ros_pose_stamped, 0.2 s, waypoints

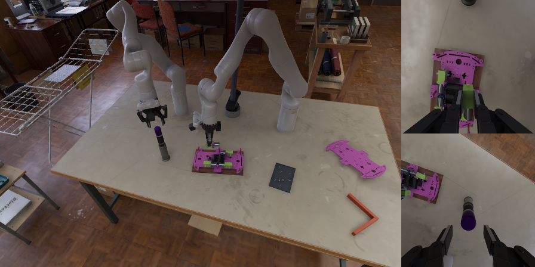R 458 -263 1019, 0 0 -100, 50 -86 0, 55. L 388 -30 886, -2 -7 -100, -95 -32 4, 18. Camera 1136 250 1712, -66 -28 -69, -32 94 -8
right_pose: {position: {x: 0.4585, y: -0.2630, z: 1.0192}, orientation: {x: -0.966, y: -0.260, z: 0.002, w: 0.000}}
right_gripper: {position: 0.0553}
left_pose: {position: {x: 0.3879, y: -0.0298, z: 0.8865}, orientation: {x: 0.814, y: -0.580, z: 0.014, w: 0.034}}
left_gripper: {position: 0.0182}

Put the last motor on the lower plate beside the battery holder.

right_pose: {position: {x: 0.4585, y: -0.2630, z: 1.0196}, orientation: {x: -0.966, y: -0.260, z: 0.002, w: 0.000}}
left_pose: {position: {x: 0.3806, y: -0.0415, z: 0.8423}, orientation: {x: 0.772, y: -0.635, z: 0.027, w: 0.023}}
left_gripper: {position: 0.0091}
